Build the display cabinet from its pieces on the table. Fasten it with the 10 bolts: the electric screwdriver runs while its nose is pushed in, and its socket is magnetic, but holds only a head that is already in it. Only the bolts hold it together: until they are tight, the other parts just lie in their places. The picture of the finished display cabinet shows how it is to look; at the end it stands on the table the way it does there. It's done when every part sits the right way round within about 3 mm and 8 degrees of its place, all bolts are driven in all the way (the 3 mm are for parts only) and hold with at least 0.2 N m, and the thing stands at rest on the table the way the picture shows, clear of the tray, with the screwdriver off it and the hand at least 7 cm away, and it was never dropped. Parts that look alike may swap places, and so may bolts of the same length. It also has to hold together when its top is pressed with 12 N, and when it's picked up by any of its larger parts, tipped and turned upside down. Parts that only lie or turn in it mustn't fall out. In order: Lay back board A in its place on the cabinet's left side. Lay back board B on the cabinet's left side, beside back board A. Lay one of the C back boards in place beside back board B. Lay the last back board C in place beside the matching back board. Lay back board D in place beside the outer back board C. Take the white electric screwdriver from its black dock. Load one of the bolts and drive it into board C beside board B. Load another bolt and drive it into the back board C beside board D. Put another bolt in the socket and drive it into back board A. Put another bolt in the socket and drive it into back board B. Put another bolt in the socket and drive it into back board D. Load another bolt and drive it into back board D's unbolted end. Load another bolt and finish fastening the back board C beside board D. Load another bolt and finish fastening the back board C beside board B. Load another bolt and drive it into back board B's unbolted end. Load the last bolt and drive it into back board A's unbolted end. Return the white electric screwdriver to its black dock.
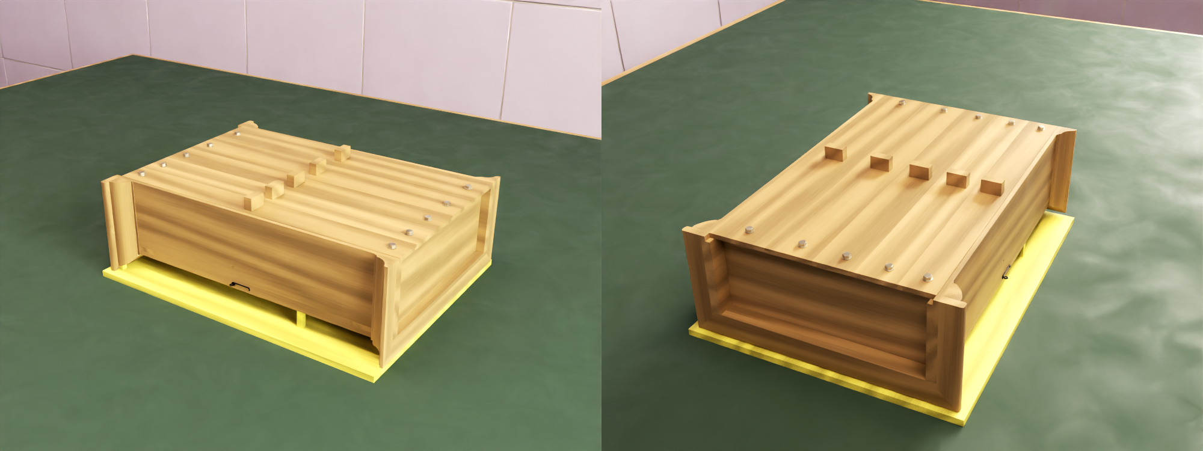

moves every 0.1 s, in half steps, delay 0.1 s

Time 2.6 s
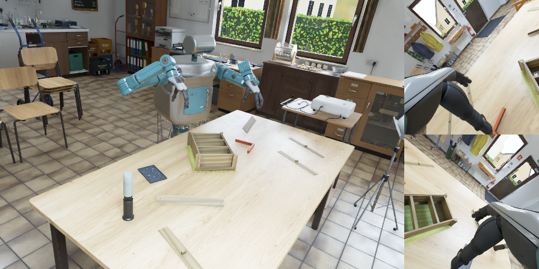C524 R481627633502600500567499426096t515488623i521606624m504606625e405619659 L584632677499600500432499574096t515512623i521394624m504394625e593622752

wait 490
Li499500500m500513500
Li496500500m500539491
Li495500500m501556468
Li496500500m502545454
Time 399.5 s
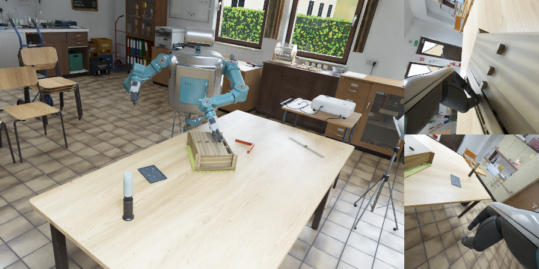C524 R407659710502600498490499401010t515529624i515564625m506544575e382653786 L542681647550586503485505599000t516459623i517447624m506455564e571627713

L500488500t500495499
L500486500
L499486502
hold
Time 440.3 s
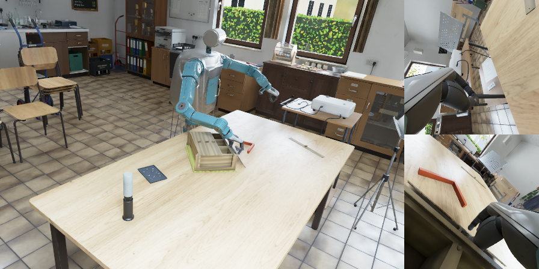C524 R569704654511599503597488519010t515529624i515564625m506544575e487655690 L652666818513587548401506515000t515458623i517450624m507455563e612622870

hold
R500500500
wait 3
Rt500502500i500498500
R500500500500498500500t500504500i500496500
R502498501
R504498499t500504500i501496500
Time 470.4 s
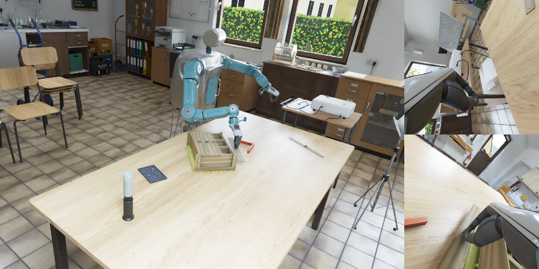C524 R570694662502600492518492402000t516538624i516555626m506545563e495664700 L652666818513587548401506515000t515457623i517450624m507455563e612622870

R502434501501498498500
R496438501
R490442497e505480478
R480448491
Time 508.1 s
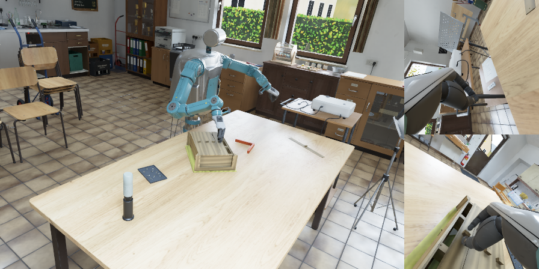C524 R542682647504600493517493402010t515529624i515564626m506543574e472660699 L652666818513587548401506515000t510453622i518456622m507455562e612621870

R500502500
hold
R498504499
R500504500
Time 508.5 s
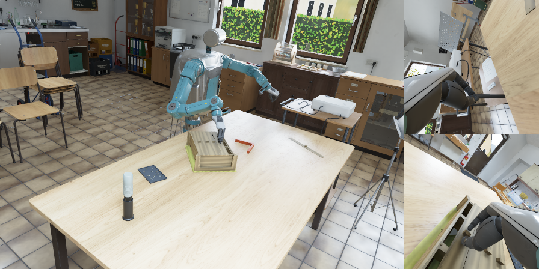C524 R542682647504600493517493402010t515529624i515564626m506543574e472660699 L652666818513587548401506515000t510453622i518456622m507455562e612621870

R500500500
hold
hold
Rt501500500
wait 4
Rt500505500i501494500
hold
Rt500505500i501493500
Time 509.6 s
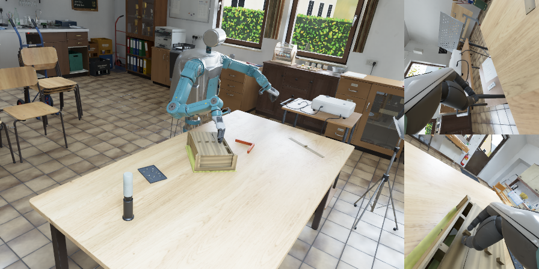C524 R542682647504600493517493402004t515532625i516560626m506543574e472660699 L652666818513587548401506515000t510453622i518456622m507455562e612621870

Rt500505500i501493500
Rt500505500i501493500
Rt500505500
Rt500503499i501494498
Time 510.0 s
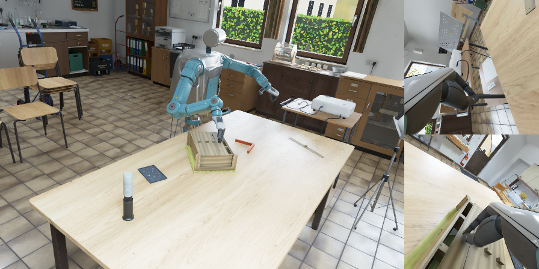C524 R542682647504600493517493402000t516536625i516555627m506543574e472660699 L652666818513587548401506515000t511453622i518456622m507455562e612621870

R500500500502500501500t500507497i501491497m500500498
R500498500t501511496i502488496m500500497
R499496502502500501500t501512496i502489496m500500497
R499496502502498501500m500500497
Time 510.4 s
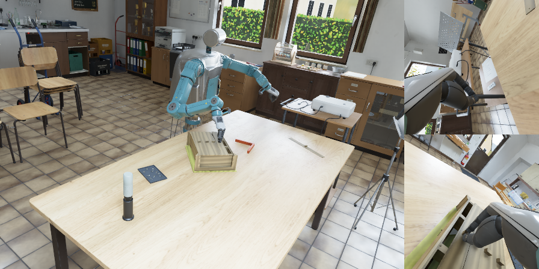C524 R542682647504600494517494402000t516536625i517553626m506543571e473660699 L652666818513587548401506515000t511453622i518456622m507455562e612621870

R499498502i501490496m500500497
R497500503502498501500t500511496i501490496m500500497
R495500503500496500500m500500497
R497502503t501511496i502490496m500500497
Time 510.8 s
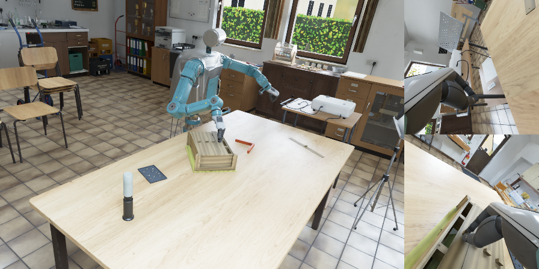C524 R541682647504600495519494402000t515536624i516553626m507543568e472660699 L652666818513587548401506515000t511453622i518456622m507455562e612621870

Rm500500497
Rm500500497
R499502504500498500500
R499502504498498499500m500501498
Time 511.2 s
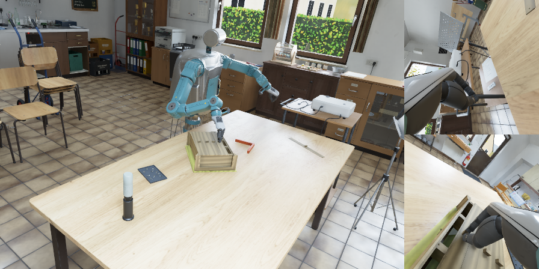C524 R541682647504600494520494402000t516536624i517553626m507544564e472660699 L652666818513587548401506515000t511453622i518456622m507455562e612621870

R499502504498500499500
Rm500501499
R501502504
hold
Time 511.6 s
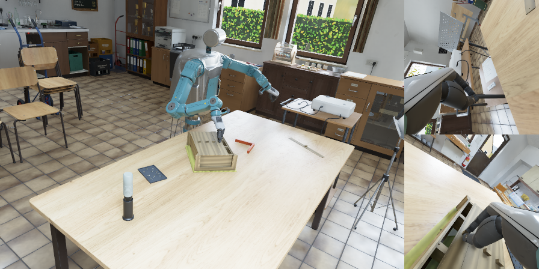C524 R541682647504600493519493402000t516536624i517553626m507545563e471660699 L652666818513587548401506515000t511453622i518456622m507455562e612621870

R499504504
hold
hold
hold
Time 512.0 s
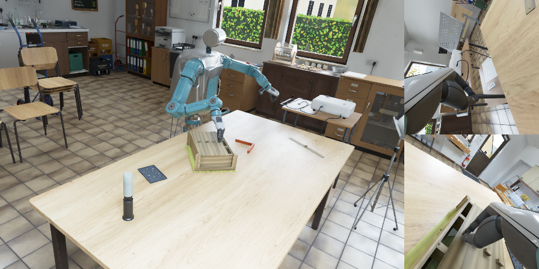C524 R541682647504600493520493402000t516536624i516553626m507545563e471660699 L652666818513587548401506515000t511453622i518456622m507455562e612621870

hold
hold
hold
hold
hold
hold
hold
hold
Rt501511497
hold
hold
hold
hold
hold
hold
hold
Ri501491496
Rt502511496
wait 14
Rt501511497
hold
hold
hold
hold
hold
hold
hold
hold
hold
hold
R497502501
hold
hold
hold
R497500501
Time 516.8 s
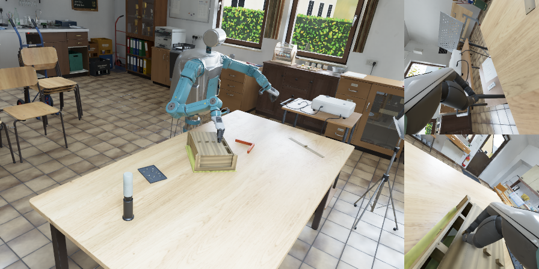C524 R541682646504600493520493402000t516535624i516553626m507545563e471660699 L652666818513587548401506515000t511453622i518456622m507455562e612621870

R497500501500498500500
hold
hold
R499500502
hold
hold
hold
Rt501512496
hold
hold
hold
R499500502
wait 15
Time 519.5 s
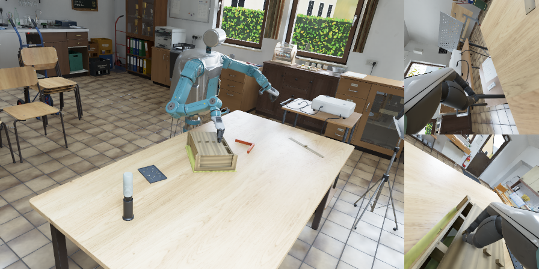C524 R541682647504600493520493402000t516535625i516554626m507545563e471660700 L652666818513587548401506515000t511453622i518456622m507455562e612621870

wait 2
Rt501507498i501495499
Rt500501500i500499500
Rt500499500i500501500
Rt500498500i500501500
Rt500498500i500502500
Rt500497500i499503501
Rt500493500i498512500m500499504
Ri498518499m500499506
Rt500497500i499513499m500500505
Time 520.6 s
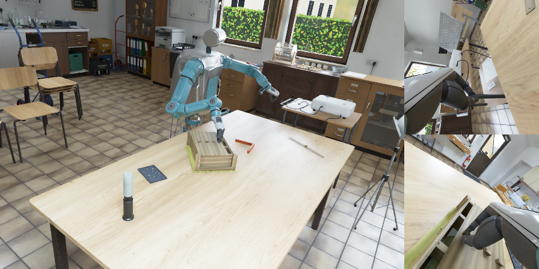C524 R541682647504600494521493402008t516529625i515560627m507544565e471660700 L652666818513587548401506515000t511453622i518456622m507455562e612621870

Ri500502499m500500502
Rm500500502
Rt499500500i500495500m500500502
hold
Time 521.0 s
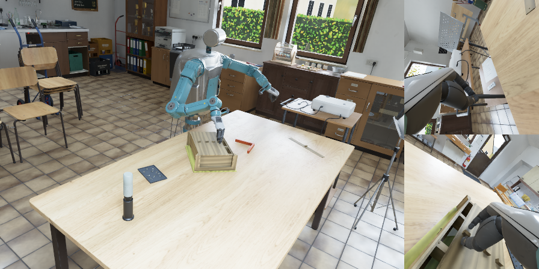C524 R541682647504600494521493402013t516527625i515566626m507544569e471660700 L652666818513587548401506515000t511453622i518456622m507455562e612621870

Rm500500502
Rm500500502
Rt500501499m500500502
Rm499500502
Rt500501500m499500502
Rt500501500m500500502
hold
Rt500501500m500500501
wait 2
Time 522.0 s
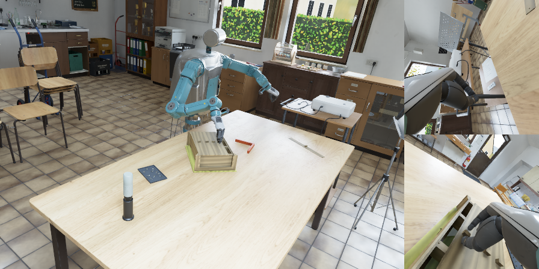C524 R541682647504600493520493402010t515529624i515564626m506543574e471660700 L652666818513587548401506515000t511453622i518456622m507455562e612621870

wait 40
R500494500 L503500509i500499500m500500501
R500478500 L510502533496500501500t505505501i499493502m500501504
R503460505500496500500 L521506557491498501500t504515502i497484503m500502508
R509450518500490500500 L529506577489498501500t504519503i497480503m500500508
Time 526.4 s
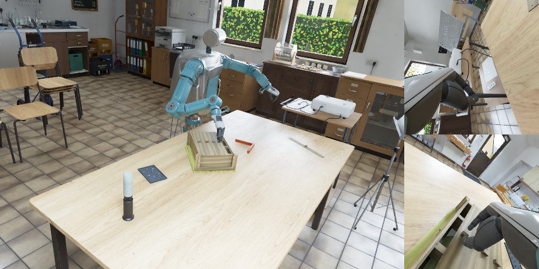C524 R541677647504600493521493403010t515529624i515564626m506543574e471659698 L655667825512588546401506514000t511455621i518454622m507456567e610621877

R515450530502482501500 L533506587489498501500m500500506
R523458539501474503500 L533508593489498503500m500500505
R529466547501468503500 L532510595489498503500e461480580
R531472552502466501500 L531512599489498501500
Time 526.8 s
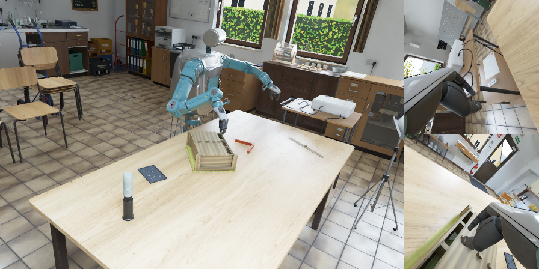C524 R546668655504600495539493408010t515529624i515564626m506543574e473656695 L662669844510592538401505512011t515471624i515435625m507456574e603618895

R531472554502466501500 L533510599487498500500
R531472554502468501500 L533508599487498502500
R531470552503468503500 L535506598487498500500
R531472554503466503500 L538508595487498500500
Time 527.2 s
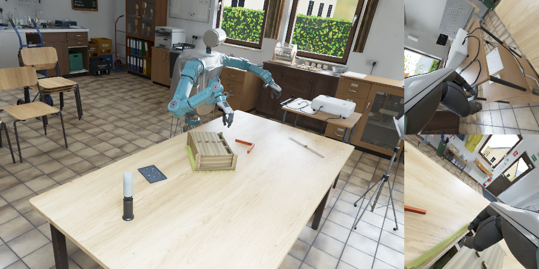C524 R552662667504600497560495420010t515529624i515564626m506543574e476654691 L669671865509595530401506510011t515472624i515435625m507456575e594615908

R530472556502466501500 L539508593487498500500
R529472554502466501500e521480480 L536508596489498501500
R529472552501466503500e514462469 L535508598489498501500
R530474550501468503500e517460468 L538510597487498500500
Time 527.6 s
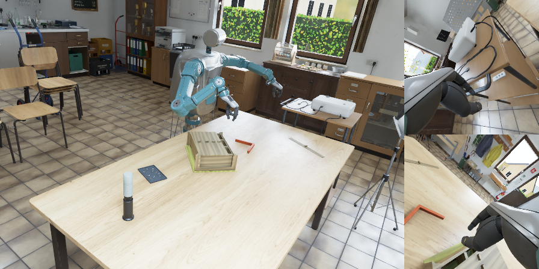C524 R559656679503600498579497439010t515529624i515564626m506543574e480649686 L678673885507597521400506508011t515472624i515435625m507456575e589612913

R529474547502470501500e523468474 L539510593487498500500
R525474544502472501500e521468475 L534510583490500499500
R520478536502476501500e518468478 L524508567492500499500
R515484524502484501500 L514506547
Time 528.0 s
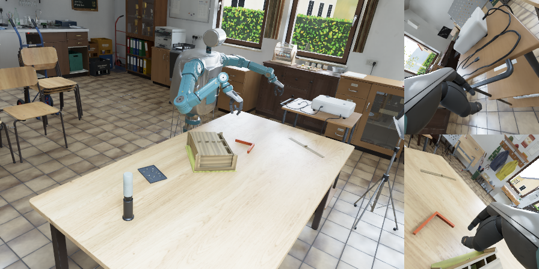C524 R564650688502600499590498456010t515529624i515564626m506543574e485642681 L685675903507599513400506507011t515472624i515435625m507456575e589613913

R510490514502490501500 L508504528498498499500
R504496506
R501500503 L501500504
hold
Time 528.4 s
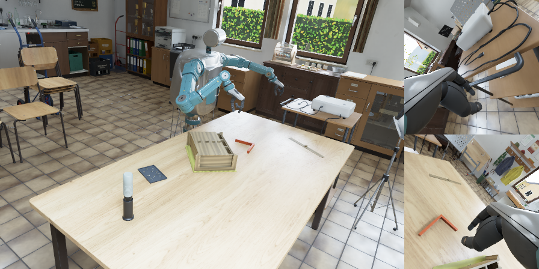C524 R565649690502600500592499460010t515529624i515564626m506543574e487641680 L686675906507599512400506506011t515472624i515435625m507456575e589613913

L500500500
hold
hold
B500500496
B500501488
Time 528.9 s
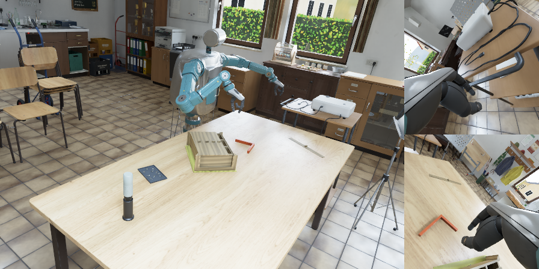C524 R565649690502600500591498460010t515529624i515564626m506543574e486641680 L686675906507599512400506506011t515472624i515435625m507456575e589613913

B499502479
B499503470
B499504461
B499504452
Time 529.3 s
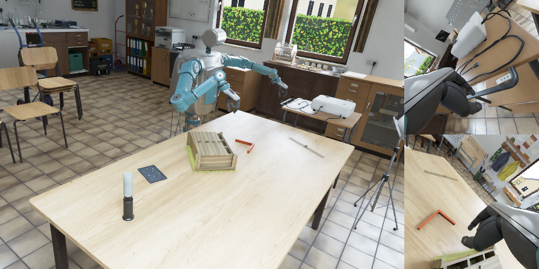C524 R554649686502600500587498451010t515529624i515564626m506543574e475641683 L694675890508599512401506515011t515472624i515435625m507456575e599613905

B499505445
B499506439
B499506434
B499506429
